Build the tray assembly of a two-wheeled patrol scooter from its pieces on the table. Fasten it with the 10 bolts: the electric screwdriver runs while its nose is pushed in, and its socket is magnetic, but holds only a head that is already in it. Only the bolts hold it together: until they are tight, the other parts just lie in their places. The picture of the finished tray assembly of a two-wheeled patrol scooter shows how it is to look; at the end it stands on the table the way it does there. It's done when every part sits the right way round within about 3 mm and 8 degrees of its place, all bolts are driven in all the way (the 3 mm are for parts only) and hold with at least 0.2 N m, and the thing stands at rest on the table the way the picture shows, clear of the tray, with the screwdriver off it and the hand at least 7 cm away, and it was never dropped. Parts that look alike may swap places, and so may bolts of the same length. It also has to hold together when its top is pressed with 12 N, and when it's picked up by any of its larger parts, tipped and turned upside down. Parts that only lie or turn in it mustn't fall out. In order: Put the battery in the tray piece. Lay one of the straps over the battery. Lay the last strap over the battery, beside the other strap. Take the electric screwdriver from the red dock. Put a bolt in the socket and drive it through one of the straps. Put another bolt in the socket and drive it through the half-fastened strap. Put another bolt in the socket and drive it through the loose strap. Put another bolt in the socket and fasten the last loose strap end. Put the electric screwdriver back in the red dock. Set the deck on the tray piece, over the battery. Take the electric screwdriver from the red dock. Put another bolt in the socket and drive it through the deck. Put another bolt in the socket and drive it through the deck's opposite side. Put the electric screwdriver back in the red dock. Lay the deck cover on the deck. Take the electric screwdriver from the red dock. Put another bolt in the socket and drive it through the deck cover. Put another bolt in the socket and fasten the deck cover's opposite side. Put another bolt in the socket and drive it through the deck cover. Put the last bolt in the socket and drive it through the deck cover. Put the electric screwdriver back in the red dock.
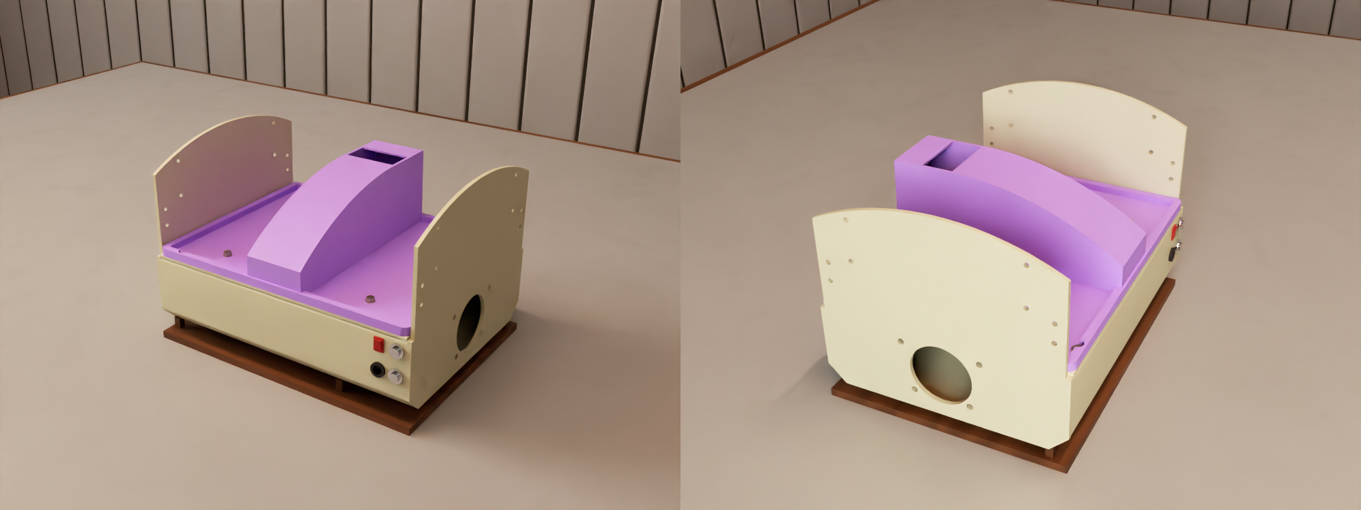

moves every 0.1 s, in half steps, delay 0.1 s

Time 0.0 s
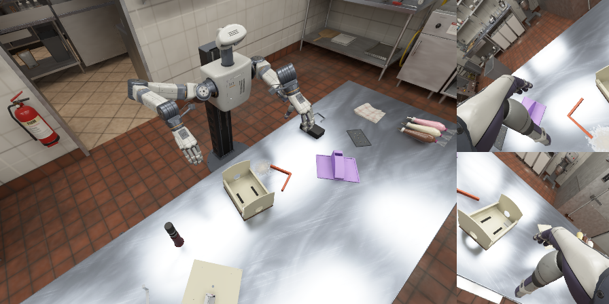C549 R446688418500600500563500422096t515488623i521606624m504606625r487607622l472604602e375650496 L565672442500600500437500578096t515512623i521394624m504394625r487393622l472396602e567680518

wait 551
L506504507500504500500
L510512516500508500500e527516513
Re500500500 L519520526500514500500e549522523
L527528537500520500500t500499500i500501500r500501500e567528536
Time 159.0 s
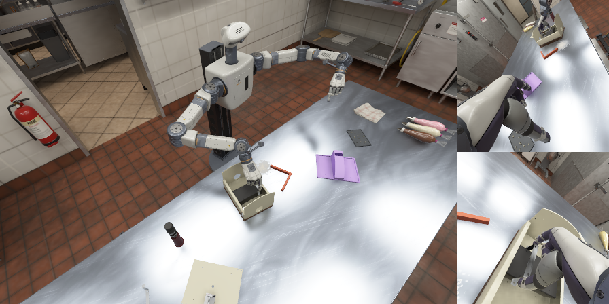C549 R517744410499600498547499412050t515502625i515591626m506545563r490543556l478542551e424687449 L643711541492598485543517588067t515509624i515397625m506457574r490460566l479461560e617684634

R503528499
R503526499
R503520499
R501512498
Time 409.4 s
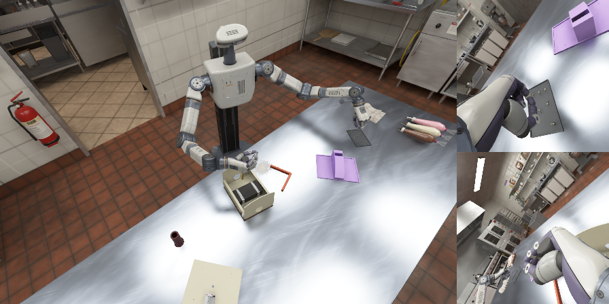C549 R520698418582499557557508418000t517532622i522543623m505541622r490539575l479537573e422726476 L685747509510599497476505597000t517461606i519448608m507456570r491459562l479460556e618727582

R562504496514508513500 L464402483497522483500
R561506498513508515500 L464406479497522483500
R559506497513508515500 L457420473497520483500
R559504497512508512500 L446438468497520483500
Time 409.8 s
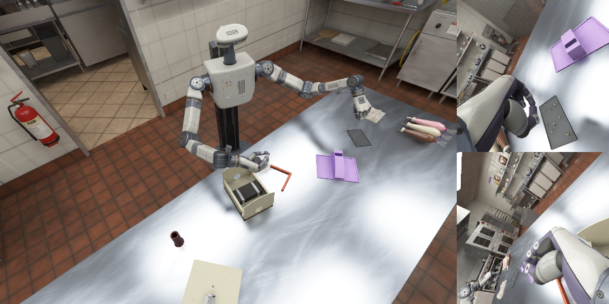C549 R534699417585500553551522417000t517532622i522543623m505541622r490539575l479537573e428723472 L678726505523597493493509599000t517461606i519448608m507456570r491459562l479460556e620724582

R561506498512508512500 L437456464495520482500
R561508498514508513500e530472483 L429472462495520482500
R558512499514508513500i499497499 L419490462497522483500
R554518499514508513500 L411498458497522483500
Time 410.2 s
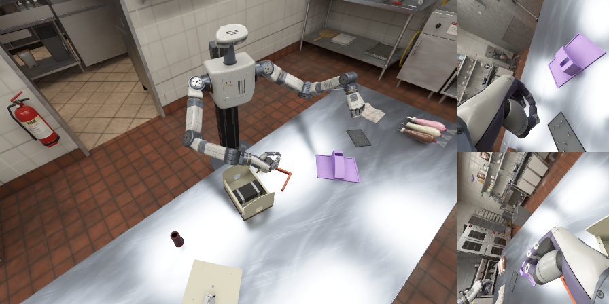C549 R547701416588502548544535417000t517532622i522543623m505541622r490539575l479537573e435718469 L663718497535593486510512599000t517461606i519448608m507456570r491459562l479460556e620725581

R549524499514508513500t501503500 L410504456494520484500
R543530498513508515500 L411508454494520484500e478530485
R535536501513508515500 L409506453497522483500
R528544502514506513500t501504499 L408502452497522483500
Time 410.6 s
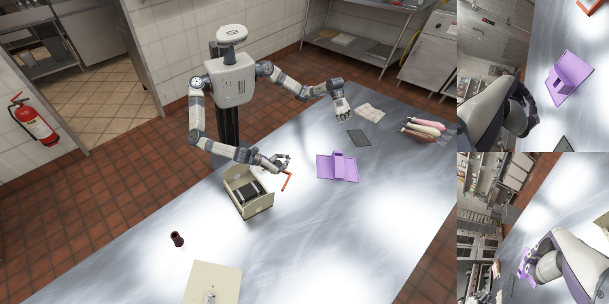C549 R557707416590505543536547420000t517531623i522543623m505541622r490539575l479537573e443715467 L644718486543587477526512596000t517461606i519448608m507456570r491459562l479460556e616730580

R520550500514506513500 L408500452495520482500
R518550500512506512500 L407500449495520482500e483516466
R514542498510506511500 L407502448495520482500
R511534501509506509500 L406504447496522480500
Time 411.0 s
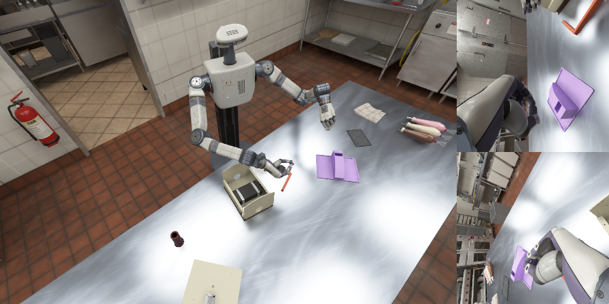C549 R562719416591509540528559424000t518531622i522543623m505541622r490539575l479537573e448715468 L622718473552579466544510589000t517461606i519448608m507456570r491459562l479460556e612734572

R506522501506504507500 L409500453498522481500
R504512500504502506500 L410496456497522483500
R503504499 L411496454495520482500e475510451
L410500451495520482500
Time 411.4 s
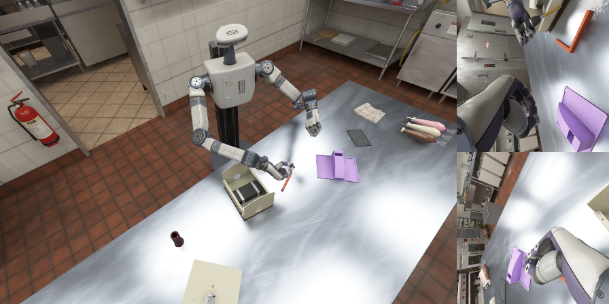C549 R564723416592510538525562425000t518531622i522543623m505541622r490539575l479537573e449715468 L602718463556570456559504581000t517461606i519448608m507456570r491459562l479460556e608736562

L412502452495520482500
L416506454495522482500
L419514455497522483500
L425526458497520483500
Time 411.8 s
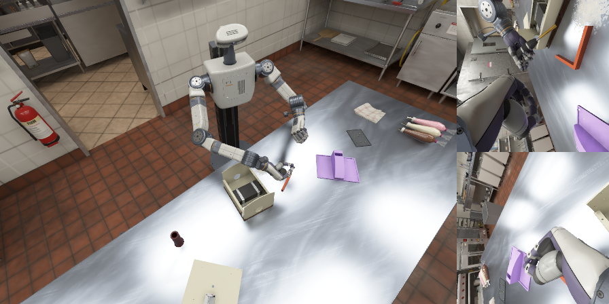C549 R564723415592510538524562425000t518531622i522543623m505541622r490539575l479537573e449715468 L586719453557562446569498572000t517461606i519448608m507456570r491459562l479460556e603737554

L431544463495520482500
L437560470495522482500
L445572476497522483500e474530512
L452576480497520483500
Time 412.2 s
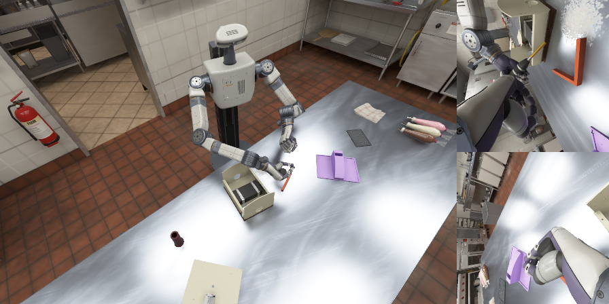C549 R564723415592510538524562425000t518531622i522543623m505541622r490539575l479537573e449715468 L570731444556552435580489559000t517461606i519448608m507456570r491459562l479460556e596741550

L461568484496516485500
L474552485496512489500
L484536488499510493500
L488524492500506496500
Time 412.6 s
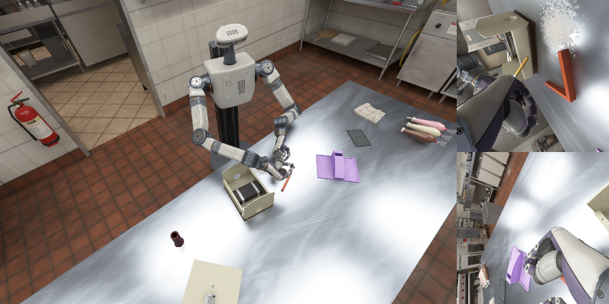C549 R564723415592510538524562425000t518531622i522543623m505541622r490539575l479537573e449715468 L563742441554546429584483552000t517461606i519448608m507456570r491459562l479460556e594745552

hold
hold
hold
hold
Ri499496498
